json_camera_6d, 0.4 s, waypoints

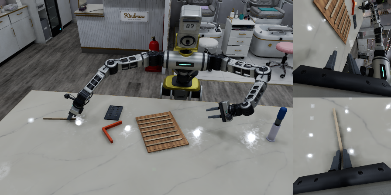R -499 129 1444, -58 67 47, 1 -57 82, 8. L 368 94 1307, -78 17 60, -23 -97 -3, 32. Base. Camera 940, 0 -82 -57
{"right": {"position": [-0.499, 0.129, 1.444], "rotation": [-0.818, -0.479, -0.318, 0.014, -0.569, 0.822], "gripper": 0.008}, "left": {"position": [0.368, 0.094, 1.307], "rotation": [-0.576, 0.164, -0.801, -0.231, -0.972, -0.032], "gripper": 0.032}, "base": [0.000, 0.000, 0.000]}

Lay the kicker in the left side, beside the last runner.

{"right": {"position": [-0.498, 0.114, 1.432], "rotation": [-0.818, -0.479, -0.318, 0.014, -0.568, 0.823], "gripper": 0.000}, "left": {"position": [0.346, 0.083, 1.297], "rotation": [-0.616, 0.001, -0.787, -0.133, -0.986, 0.104], "gripper": 0.032}, "base": [0.000, 0.000, 0.000]}
